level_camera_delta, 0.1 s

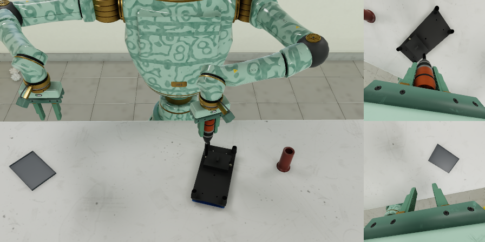R -400 769 755, 0 100 0, -100 0 -2, 40. L 90 816 739, 0 100 0, -94 0 -34, 37. Base. Camera 1772, 1 72 69, 100 -1 0

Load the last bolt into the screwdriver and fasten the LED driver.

R500500500 L500499500500500500463
